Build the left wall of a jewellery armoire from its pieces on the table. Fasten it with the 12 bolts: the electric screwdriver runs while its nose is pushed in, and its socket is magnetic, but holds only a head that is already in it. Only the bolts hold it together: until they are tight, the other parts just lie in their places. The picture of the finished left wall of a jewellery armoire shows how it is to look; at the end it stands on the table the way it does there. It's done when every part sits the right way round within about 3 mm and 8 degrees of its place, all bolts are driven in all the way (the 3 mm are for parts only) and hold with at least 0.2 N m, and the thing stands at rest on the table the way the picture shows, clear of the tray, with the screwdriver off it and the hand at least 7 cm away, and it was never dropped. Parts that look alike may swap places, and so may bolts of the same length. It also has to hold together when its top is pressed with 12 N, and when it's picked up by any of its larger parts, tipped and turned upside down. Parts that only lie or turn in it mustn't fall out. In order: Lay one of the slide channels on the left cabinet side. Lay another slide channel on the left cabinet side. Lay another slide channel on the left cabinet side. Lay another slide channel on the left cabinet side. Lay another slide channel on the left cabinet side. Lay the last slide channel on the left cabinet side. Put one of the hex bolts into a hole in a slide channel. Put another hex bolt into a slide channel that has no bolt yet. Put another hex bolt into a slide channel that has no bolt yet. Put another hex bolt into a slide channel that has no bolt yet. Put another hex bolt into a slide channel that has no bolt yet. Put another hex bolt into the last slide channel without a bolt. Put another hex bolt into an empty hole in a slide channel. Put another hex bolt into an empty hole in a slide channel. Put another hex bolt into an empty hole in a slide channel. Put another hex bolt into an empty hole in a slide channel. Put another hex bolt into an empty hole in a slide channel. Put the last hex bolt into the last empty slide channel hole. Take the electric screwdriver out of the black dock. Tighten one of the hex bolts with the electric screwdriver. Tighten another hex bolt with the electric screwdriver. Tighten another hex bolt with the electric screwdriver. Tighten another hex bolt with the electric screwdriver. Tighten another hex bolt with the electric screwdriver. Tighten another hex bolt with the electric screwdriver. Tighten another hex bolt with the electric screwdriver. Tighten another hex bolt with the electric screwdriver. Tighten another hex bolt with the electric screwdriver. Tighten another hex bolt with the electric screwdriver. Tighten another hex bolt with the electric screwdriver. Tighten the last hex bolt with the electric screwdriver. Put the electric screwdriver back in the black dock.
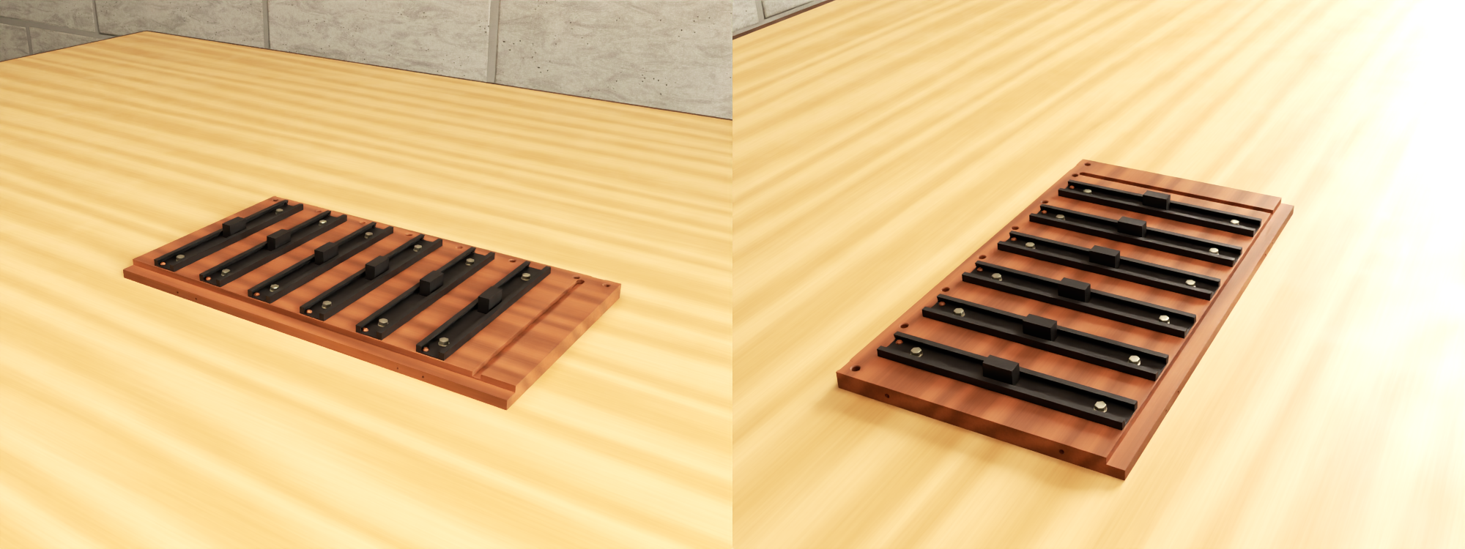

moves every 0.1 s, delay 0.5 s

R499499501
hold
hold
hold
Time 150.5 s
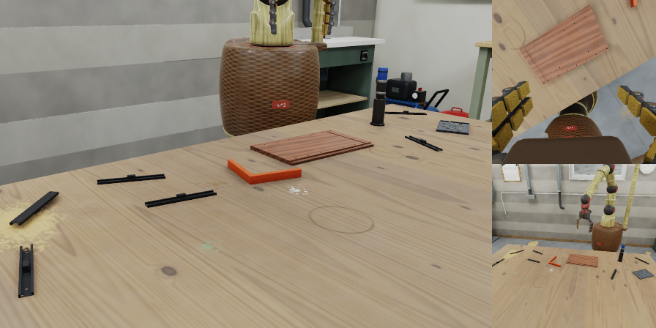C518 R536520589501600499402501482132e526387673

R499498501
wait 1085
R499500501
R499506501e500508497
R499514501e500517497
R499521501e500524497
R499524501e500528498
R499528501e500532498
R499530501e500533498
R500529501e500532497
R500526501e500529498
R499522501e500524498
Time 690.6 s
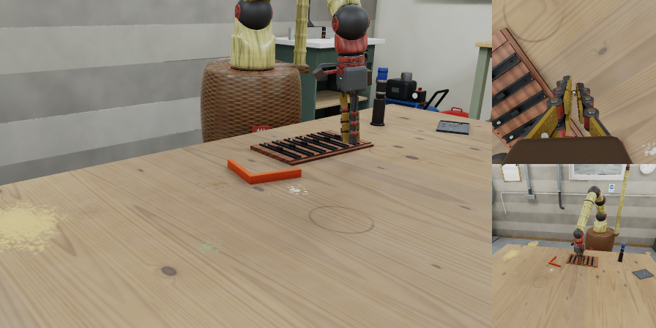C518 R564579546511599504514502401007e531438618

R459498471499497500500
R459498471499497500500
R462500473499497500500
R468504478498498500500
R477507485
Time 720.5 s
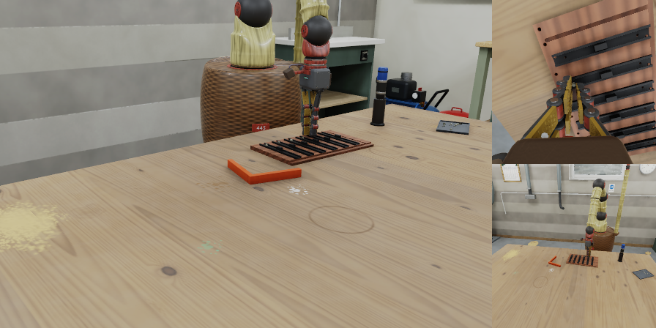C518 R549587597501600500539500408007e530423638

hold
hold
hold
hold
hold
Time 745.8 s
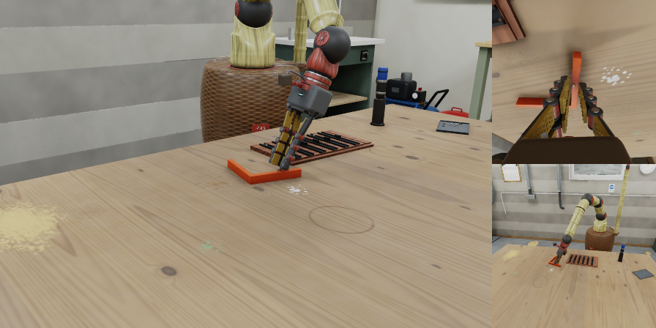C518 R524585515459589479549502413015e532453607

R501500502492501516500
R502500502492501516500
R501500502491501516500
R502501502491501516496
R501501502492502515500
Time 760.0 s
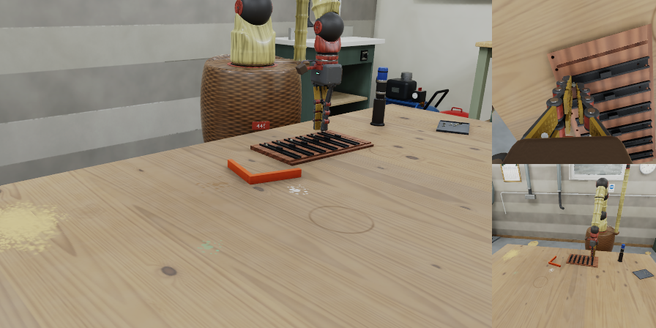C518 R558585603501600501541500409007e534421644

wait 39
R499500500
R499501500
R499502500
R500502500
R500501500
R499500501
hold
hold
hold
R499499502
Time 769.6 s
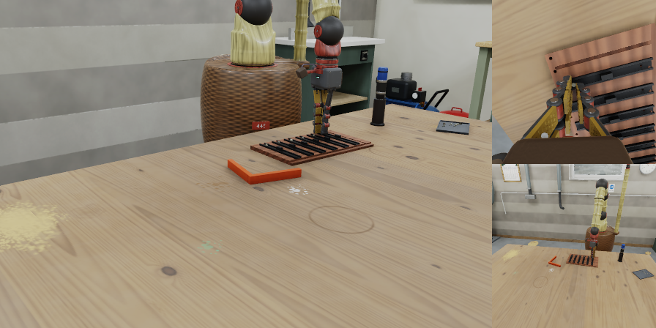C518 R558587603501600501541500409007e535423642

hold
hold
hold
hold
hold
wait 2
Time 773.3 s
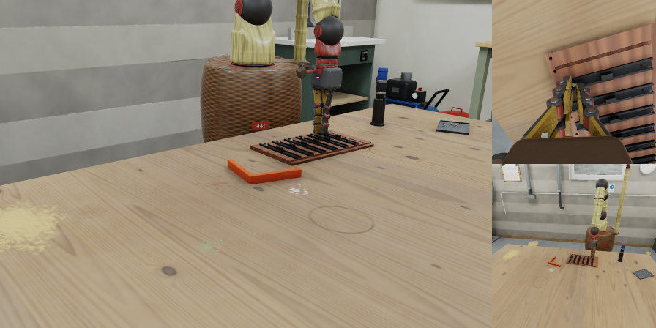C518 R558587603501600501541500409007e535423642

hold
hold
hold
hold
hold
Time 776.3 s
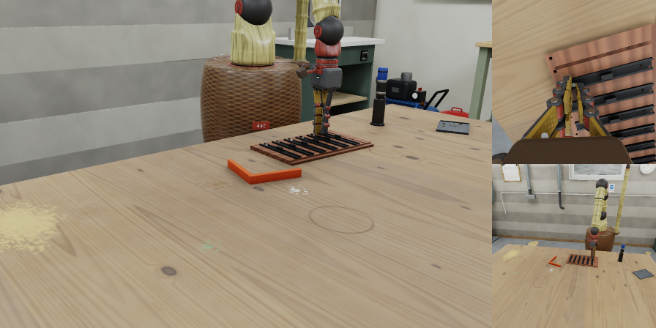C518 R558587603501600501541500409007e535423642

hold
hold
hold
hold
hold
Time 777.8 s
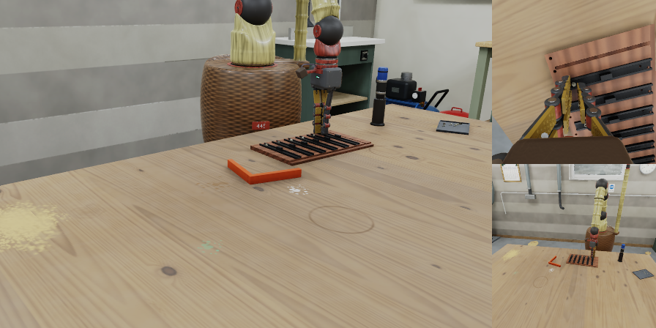C518 R559587603501600501542500409011e535423642

R501488500500501500500
R504483499500502500508
R512482497500505500500
R522485495500509500500
R533491492500513500500
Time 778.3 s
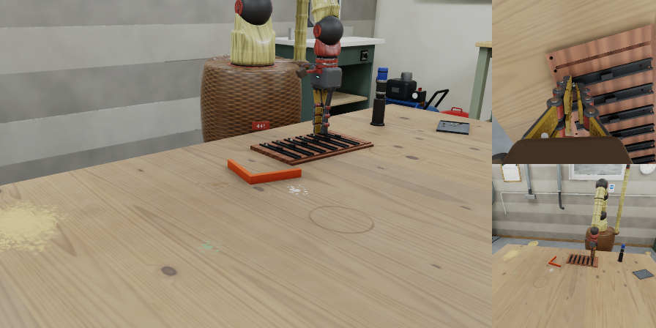C518 R559586603501600501542500409007e535422642

R541496491500517500500
R546498491500519499500
R548497492500520499500
R549497493500521499500
R551497495500522499500
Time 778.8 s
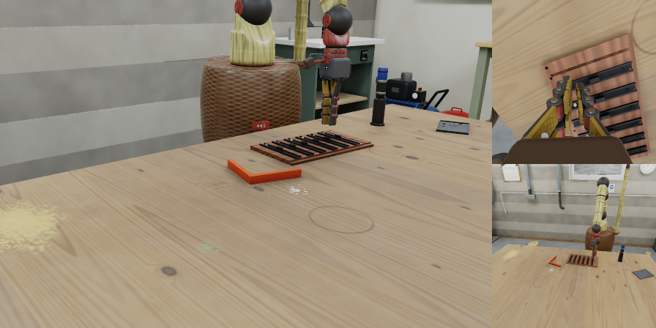C518 R568579601501600500529500404009e538420646

R550498498500522499500
R550499501499522499500
R548500505499523499500
R547500509500523499500
R545499514500523499500
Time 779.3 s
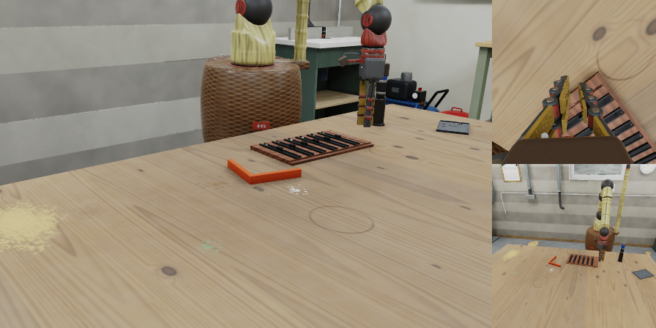C518 R594579597501600500492501400015e551426644

R544499520500523499500
R544499524500523498500
R542500527500522499500
R540501530500522499500
R538500533500522499500
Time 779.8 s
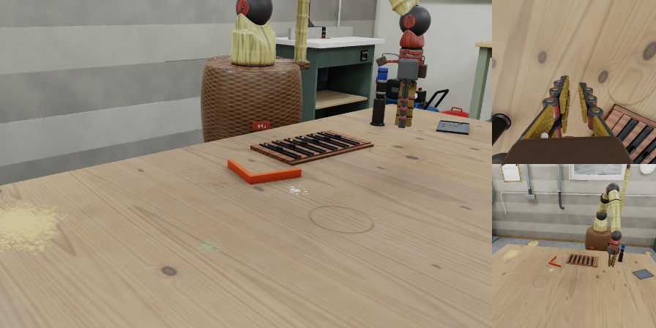C518 R620580600501600500452500412015e565433646

R535499535500522499500
R533499536500522499500
R531499537500521499500
R530500538500520499500
R528501537500518499500
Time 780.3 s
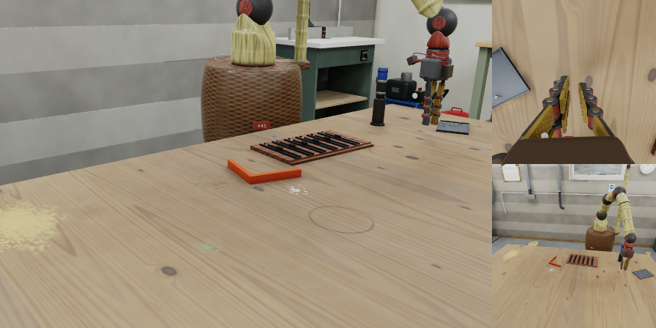C518 R642581615501600499420500439015e577438654

R525502533500516499500
R517504525501512499500
R510505517501508499500
R503506509
R499505504
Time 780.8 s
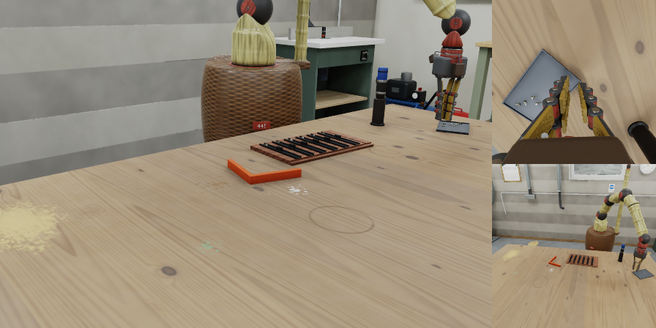C518 R659582635501600498404500473015e586442664

R499501501500501499500
hold
R499498501500500500500
hold
R499498500
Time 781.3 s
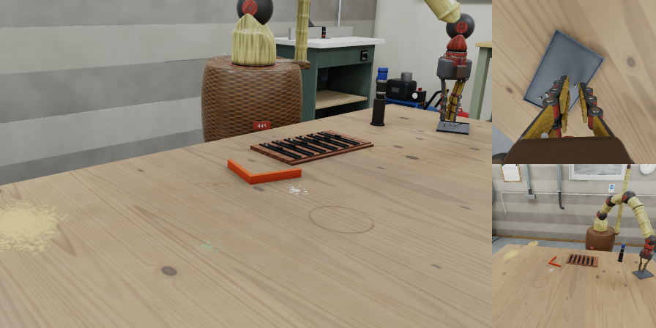C518 R664586644501600499401501486015e590445668

hold
hold
hold
R499498501
hold
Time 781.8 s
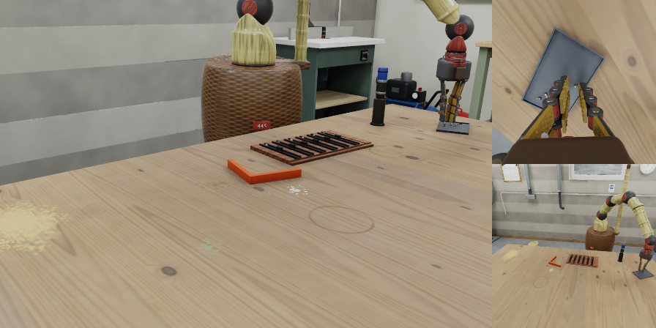C518 R665586644501600499401501486015e590446668

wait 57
R499498501500497500500
R499497501500494500500
R499496501501487499500
R498495500502479499500
R498495500502471499500
R498496501502465500500
R499496502503463500500
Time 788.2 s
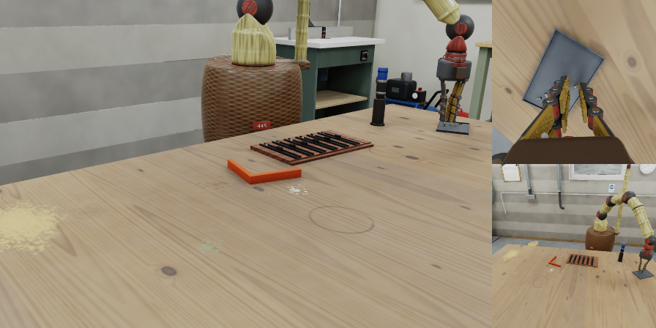C518 R665586644501600499401501484015e590446668

R499497501503463500500
R499496501503463501500
R498496501503462501500
R499495501502462501500
R499495501502463501500
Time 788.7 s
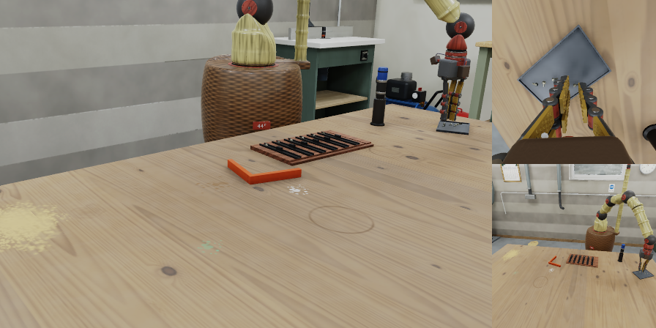C518 R665584643501600503420503439015e589445666

R499495501502463502500
R498496500501463503500
R498498500501464503500
R498499501501466502500
R499501500501473501500
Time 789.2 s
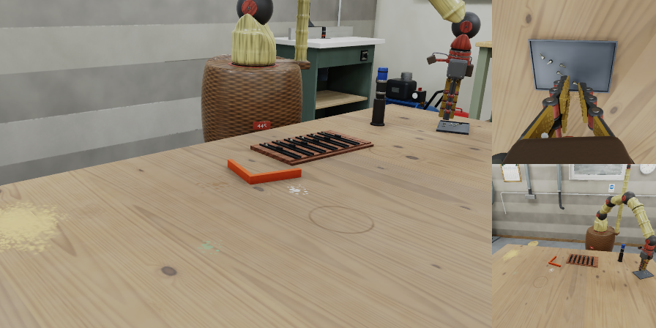C518 R665583643496600507478506403015e591447666

R499503501500481501500
R498506501500489501500
R499505501
R499502500500499500500
R499499500
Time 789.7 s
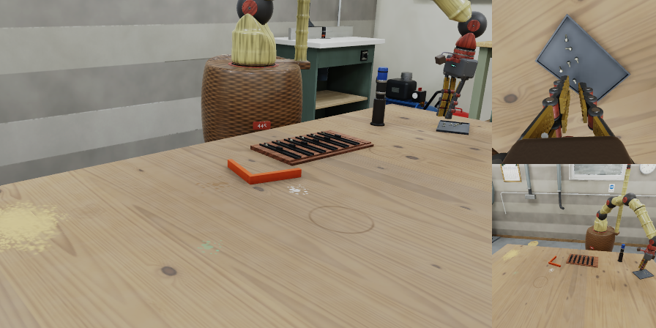C518 R665583644488599504541509409015e593450667

hold
hold
hold
hold
hold
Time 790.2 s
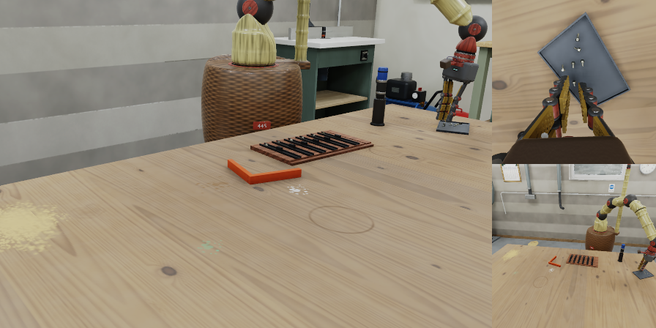C518 R665586644486599503553510416015e595452667

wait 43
R499499501499500500496
R498501501
R497503501500501500500
R497505500500501499506
R497506500500501499500
R496505501
R497503501
R498501500
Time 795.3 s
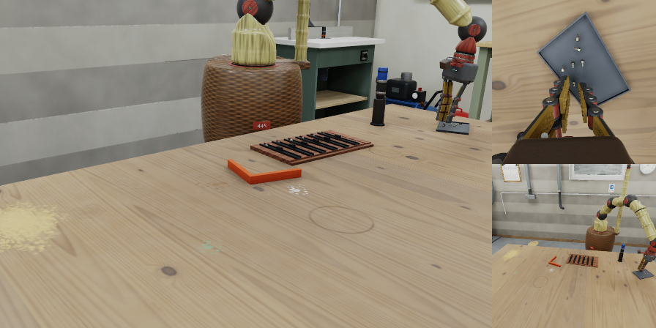C518 R665587644486599502553509416015e595452667

R499500500
hold
hold
hold
hold
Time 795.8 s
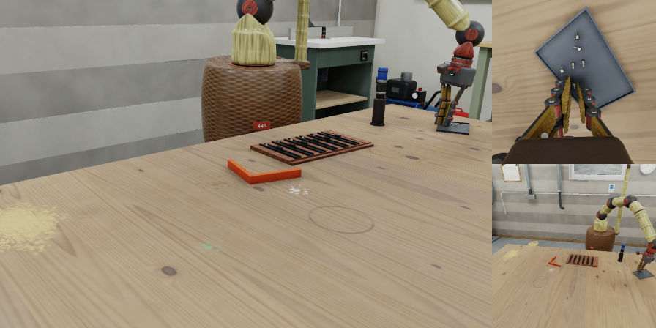C518 R664590644487599502552509415011e595453667

hold
hold
R499499501
R499499501500500500496
hold
R499499501500500500496
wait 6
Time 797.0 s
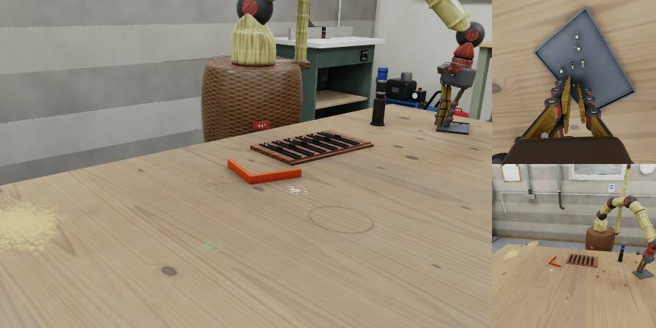C518 R664590644487599502552509415009e596454667

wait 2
R498497500
R498492500
R498485500
R496479497
R489478492
R480480484499501500500
R470487476
R465492471500501500500
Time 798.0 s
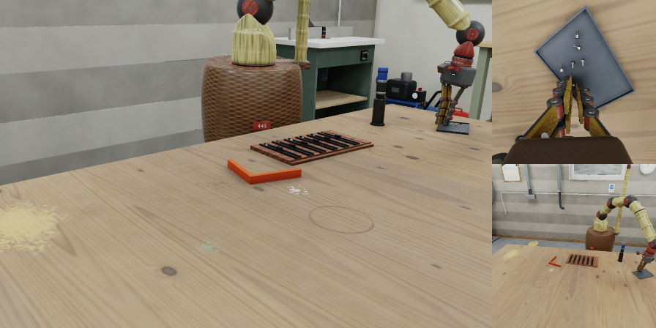C518 R664588643487599502552509415007e595452667

R462496468500501500500
R461498467499501500500
R460499467499501500500
R460498467499501500500
R459498467499501500500
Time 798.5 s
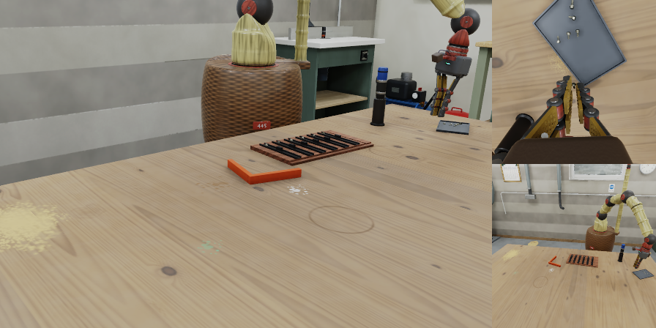C518 R653580633487599502551508414007e586443662

R460498466499501500500
R460497466499502500500
R459496466
R458495466498501500500
R458496466
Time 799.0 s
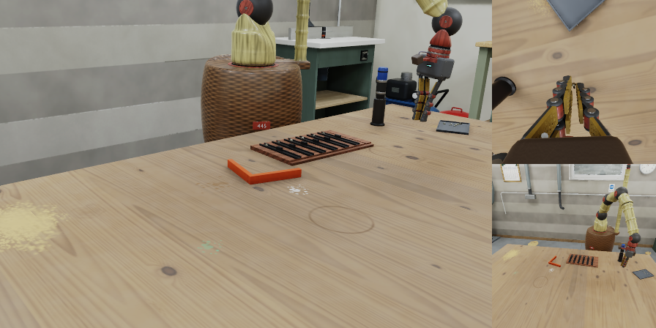C518 R632580615488599501550507413007e575437653

R459497466499501501500
R461498466499502501500
R462498465
R462498466498501500500
R462498466
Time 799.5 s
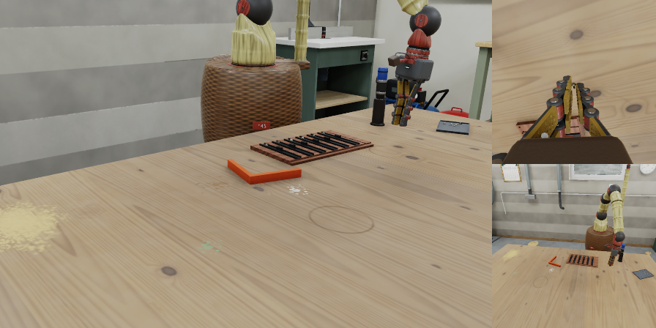C518 R611579595489599500548505412007e563433644

R461498467499501500500
R459498466499501500500
R458498466499501500500
R458498468498501500500
R459497468498501500500
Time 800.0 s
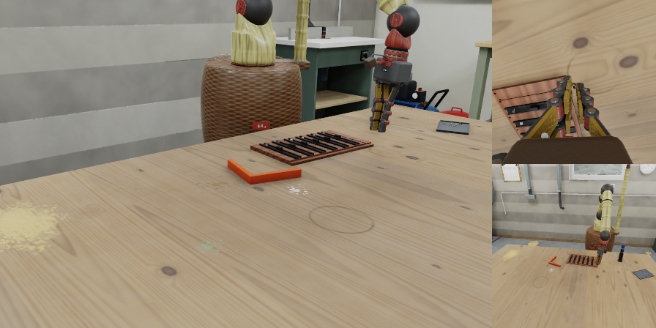C518 R591579576489599499546504411007e553433634

R460497467
R460497465499501500500
R459498465499502501500
R459497465
R460497466498501500500
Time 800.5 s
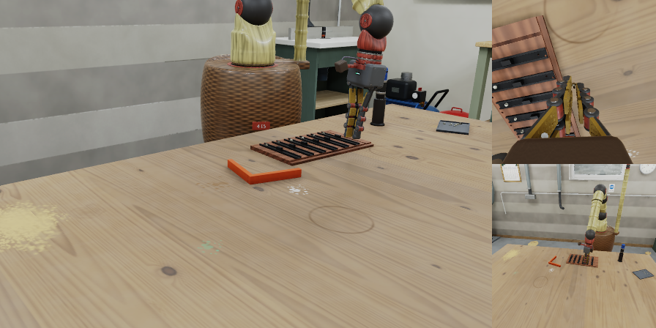C518 R569579558490600498544503410007e541434625

R461497466498501500500
R461498467499501500500
R462498467499501500500
R462498467498501500500
R464500471
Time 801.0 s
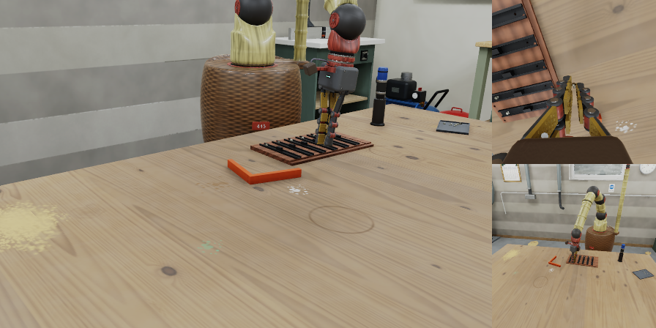C518 R548578538490600497542502409007e530438616

R469503475499501500500
R477507481
R486510489499501501500
R493509495
R498505499
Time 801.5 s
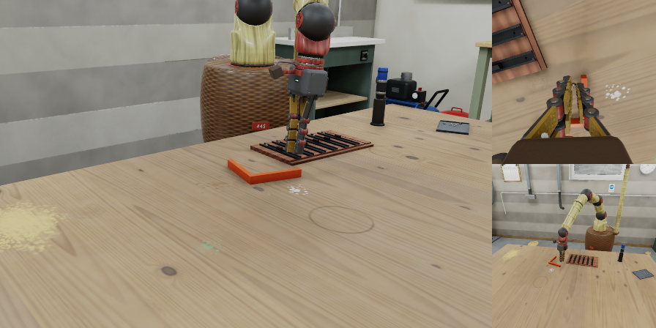C518 R528579520491600497540501408007e520445607

R499502501499500500500
R500499501
hold
hold
hold
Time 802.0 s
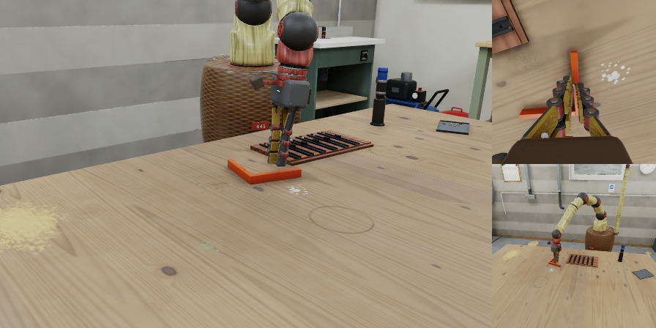C518 R521583514490599496539500408007e517451602

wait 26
R499500501500501500500
R499501500500503500500
R499502500500504500500
R500502500499504500500
R500502501
R499501502500501500500
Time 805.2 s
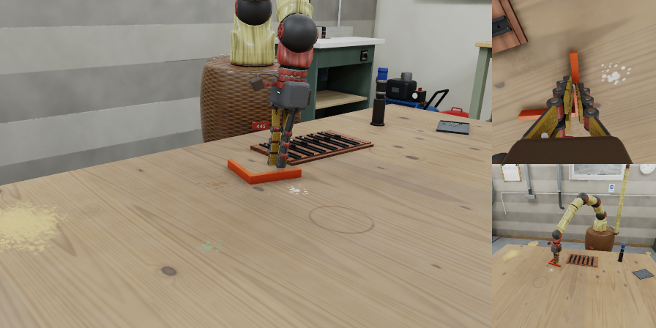C518 R521584514490599496539500408007e517451602

R499500501
R499500501
hold
hold
hold
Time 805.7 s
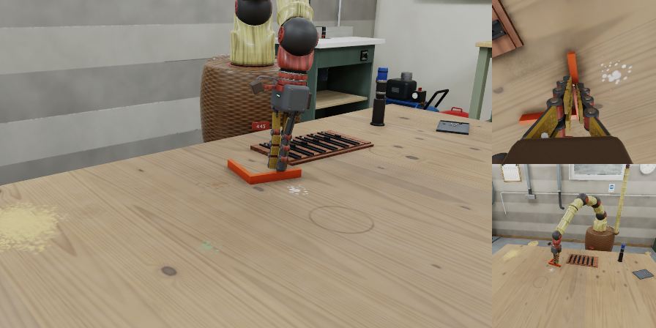C518 R521586514490599496534499406007e517452601

hold
hold
R500501501500500500508
hold
hold
R499501502
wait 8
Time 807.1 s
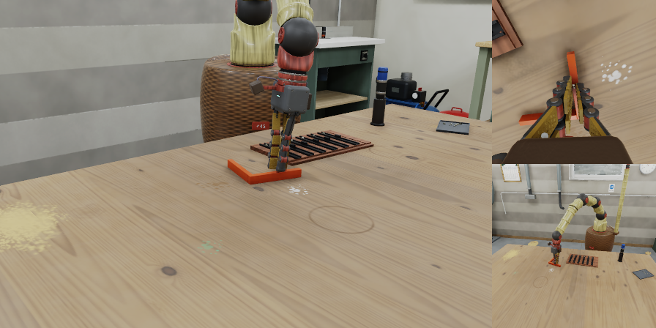C518 R521586514490599496534500406008e517453601

hold
hold
hold
R499499501499500501500
R500498501499500503500
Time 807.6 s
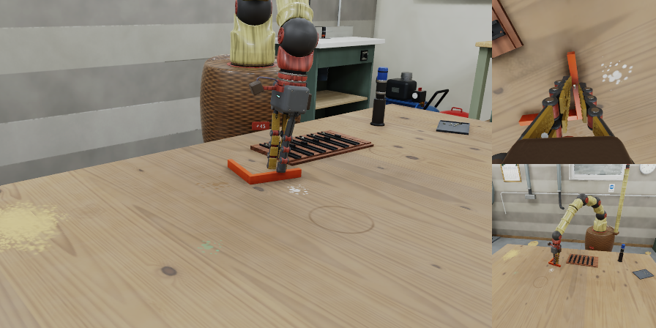C518 R521586514490599496534500406014e517453601

R501496502497499507500
R502495502496499511500
R504494503494499514500
R504495502494499516500
R504496502493499516500
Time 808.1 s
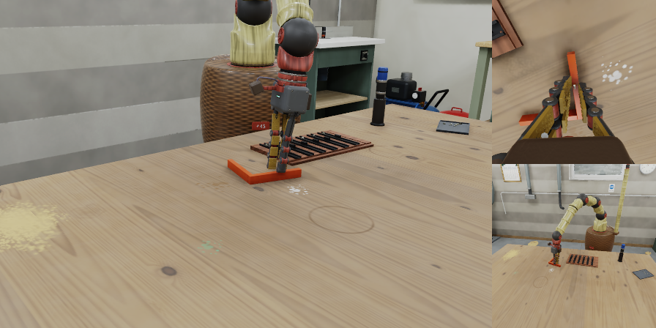C518 R521586514489599495534499406014e518452601

R503497502493499517500
R502498502493499517500
R503498501493499517500
R503498502493498517500
R503498502493498517500
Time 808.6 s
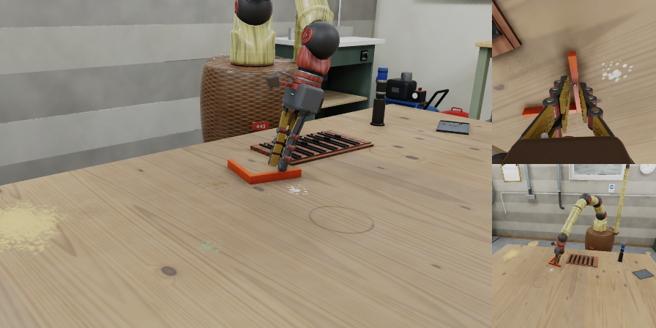C518 R523584515468594487536499407015e528452604

R503499502493499517500
R503499501493499517500
R503500502494499517500
R503500502493499516500
R502501503493498516500
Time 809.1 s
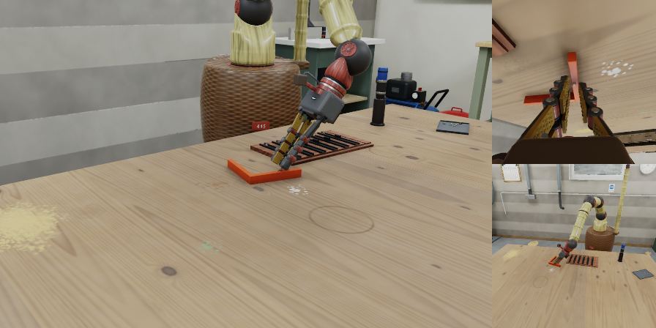C518 R525585516443578475538499408015e539459606

R502501503493498517496
R502501503493499517500
R502501502494499514500
R500500502496499510506
R500499502497499507500
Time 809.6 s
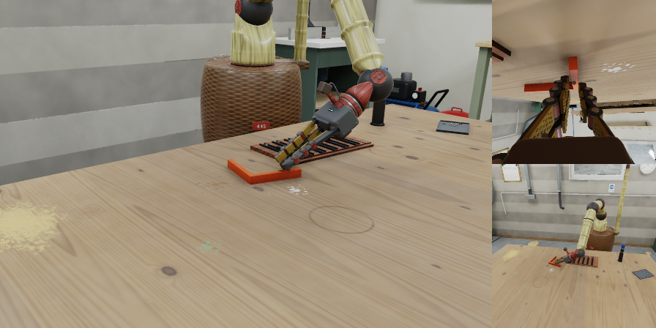C518 R526585516423554466540499409015e549472605

hold
hold
hold
hold
hold
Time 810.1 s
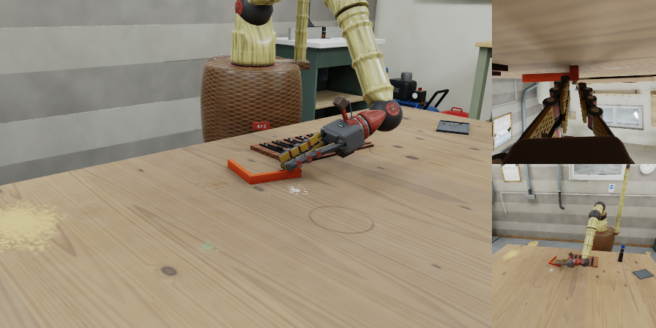C518 R527586516414531460543501410010e555485605

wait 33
R498499501500501500500
R496499500
R495499499500502500500
R495498499500503500500
R496499499
R496500499500501499500
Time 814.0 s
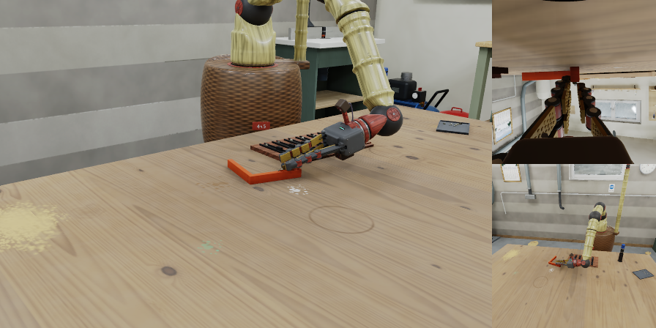C518 R527587517413529459543501410011e555486604

R497500500
R498499500
R498499501
hold
hold
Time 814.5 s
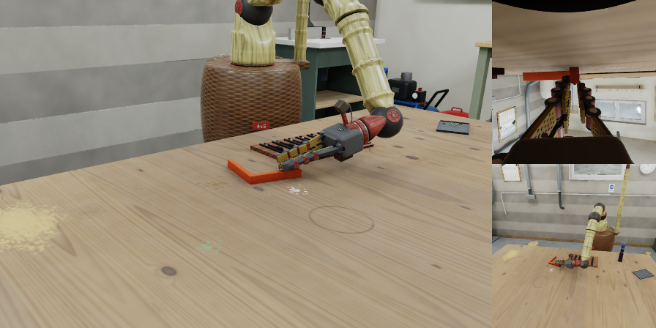C518 R525587516412529462539501408011e554487603

hold
hold
hold
hold
hold
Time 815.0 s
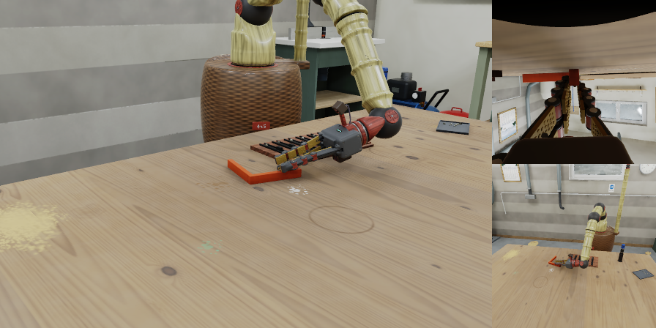C518 R525588516412529463539501408011e554487603

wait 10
R499498501500500500496
hold
hold
R499498501500500500504
hold
hold
hold
hold
hold
hold
